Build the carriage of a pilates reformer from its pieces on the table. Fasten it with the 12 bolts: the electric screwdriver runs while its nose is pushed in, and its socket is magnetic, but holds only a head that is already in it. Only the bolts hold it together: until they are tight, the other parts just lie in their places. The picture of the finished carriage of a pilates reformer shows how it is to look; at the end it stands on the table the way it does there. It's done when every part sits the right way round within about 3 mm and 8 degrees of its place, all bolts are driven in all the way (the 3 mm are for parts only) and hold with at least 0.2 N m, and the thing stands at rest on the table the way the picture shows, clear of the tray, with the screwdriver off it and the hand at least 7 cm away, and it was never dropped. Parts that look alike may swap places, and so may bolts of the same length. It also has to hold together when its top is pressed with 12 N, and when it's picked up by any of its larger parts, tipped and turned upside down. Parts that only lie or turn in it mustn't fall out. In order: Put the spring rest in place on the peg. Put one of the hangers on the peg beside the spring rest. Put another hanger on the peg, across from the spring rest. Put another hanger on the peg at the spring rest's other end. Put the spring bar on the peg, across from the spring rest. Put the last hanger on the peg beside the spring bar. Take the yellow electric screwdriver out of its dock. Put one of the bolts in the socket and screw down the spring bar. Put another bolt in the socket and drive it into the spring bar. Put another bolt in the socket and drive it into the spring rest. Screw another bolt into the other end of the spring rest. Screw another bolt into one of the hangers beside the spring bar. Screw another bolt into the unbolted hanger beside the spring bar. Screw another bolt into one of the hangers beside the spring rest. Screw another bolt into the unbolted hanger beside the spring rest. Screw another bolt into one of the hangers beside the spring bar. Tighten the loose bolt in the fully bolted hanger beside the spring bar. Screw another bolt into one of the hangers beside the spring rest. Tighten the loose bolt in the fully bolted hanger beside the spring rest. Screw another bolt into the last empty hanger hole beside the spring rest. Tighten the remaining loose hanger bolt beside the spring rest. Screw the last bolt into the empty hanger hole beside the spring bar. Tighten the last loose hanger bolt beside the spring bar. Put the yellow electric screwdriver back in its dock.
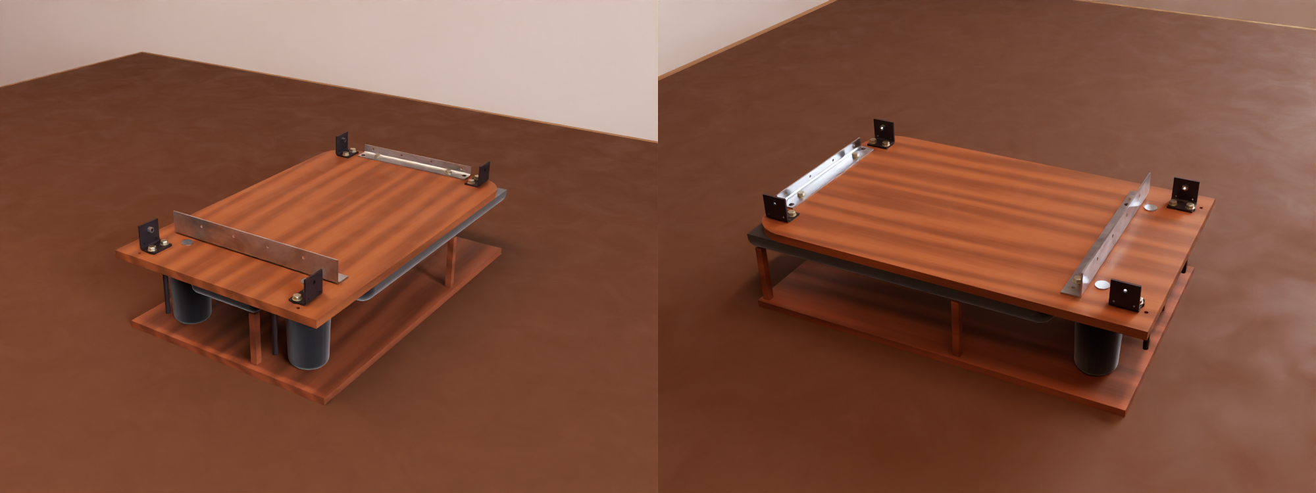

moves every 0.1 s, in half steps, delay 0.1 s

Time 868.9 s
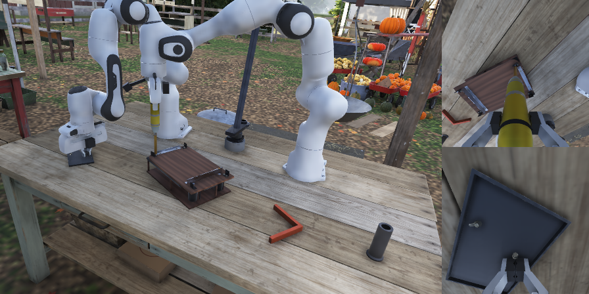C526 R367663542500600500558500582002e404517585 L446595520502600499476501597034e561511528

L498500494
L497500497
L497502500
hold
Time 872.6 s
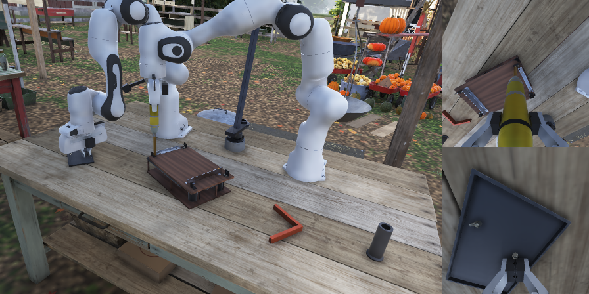C526 R367663542500600500558500582002e404517585 L445596519502600499476501597034e560512528

hold
hold
hold
hold
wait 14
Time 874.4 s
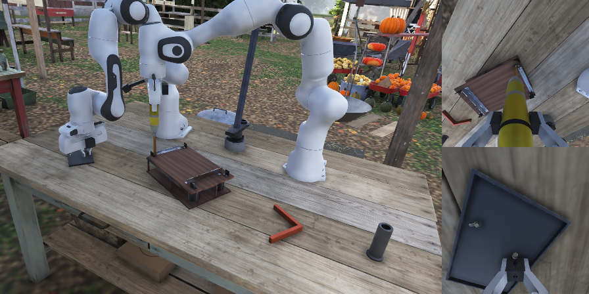C526 R367663542500600500558500582002e404517585 L445596519502600499476501597034e560512528

hold
hold
hold
hold
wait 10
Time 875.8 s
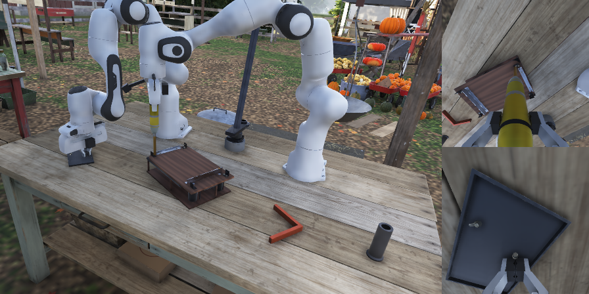C526 R367663542500600500558500582002e404517585 L445596519502600499476501597034e560512528

hold
hold
hold
hold
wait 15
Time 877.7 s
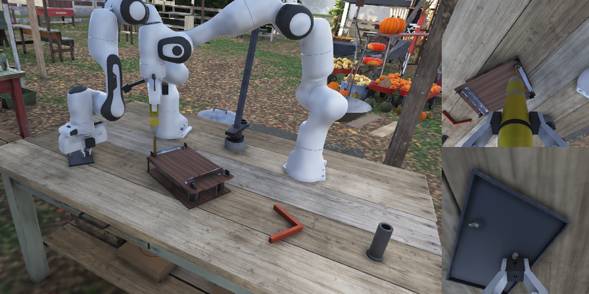C526 R367663542500600500558500582002e404517585 L445596519502600499476501597034e560512528

hold
hold
hold
hold
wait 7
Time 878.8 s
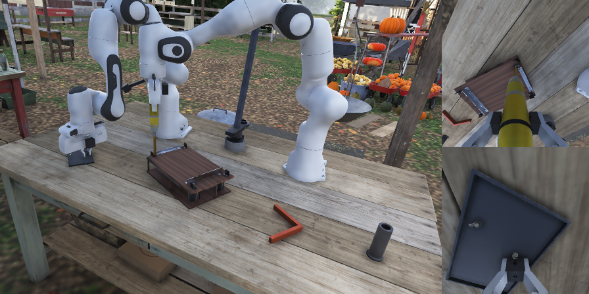C526 R367663542500600500558500582002e404517585 L445596519502600499476501597034e560512528

hold
L499500498
Le499500508
hold
L500498500
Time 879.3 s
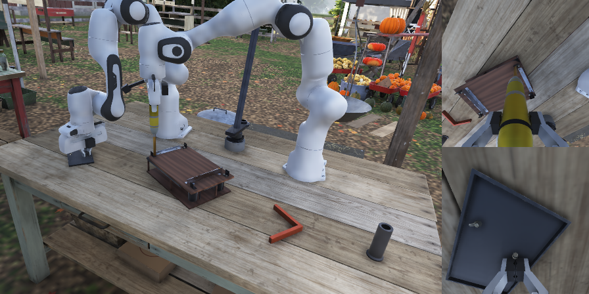C526 R367663542500600500558500582002e404517585 L445596519502600499476501597034e560512528

L502500499
hold
L500500500
hold
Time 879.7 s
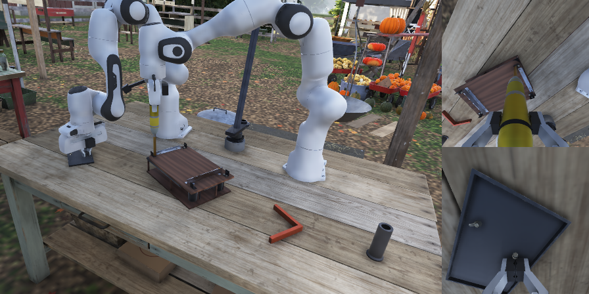C526 R367663542500600500558500582002e404517585 L445597519502600499476501597034e560512529

L500500500
hold
hold
hold
hold
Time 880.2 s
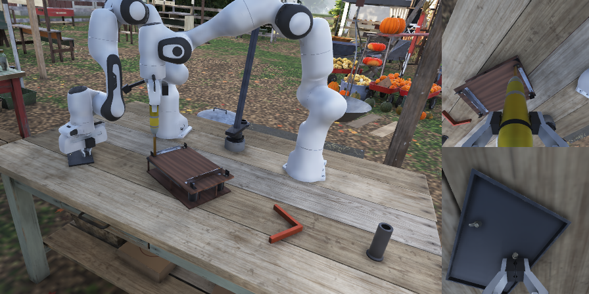C526 R367663542500600500558500582002e404517585 L445597519502600499476501597034e560512529

hold
hold
hold
hold
hold
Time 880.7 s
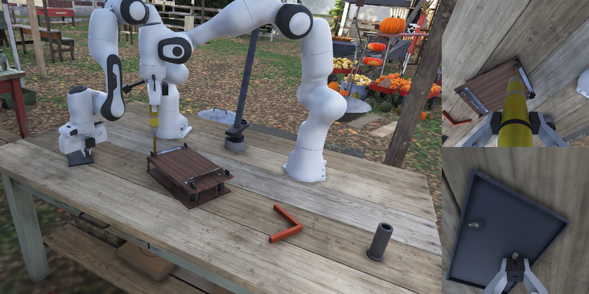C526 R367663542500600500558500582002e404517585 L445597519502600499476501597034e560512529

hold
hold
hold
hold
